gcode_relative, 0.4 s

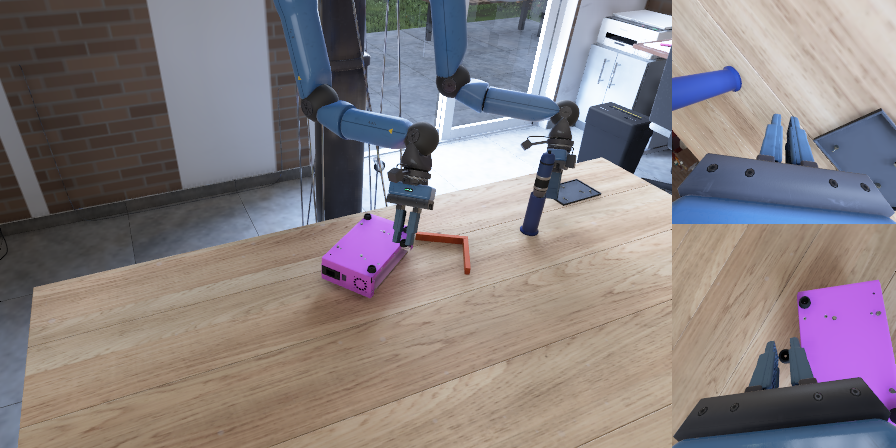R 554 -122 875, 41 -35 -84, -74 -66 -9, 19. L 437 414 806, 40 -27 -87, -48 75 -46, 11. Base. Camera 1356 -606 1547, -77 31 -56, 37 93 0

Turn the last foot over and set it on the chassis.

T1 G91 G1 X-36.1 Y-69.1 Z2.1 A-11.4 B-5.8 C1.1 S0.0
T2 G91 G1 X-12.5 Y90.9 Z-2.5 A17.3 B4.7 C7.3 S10.3
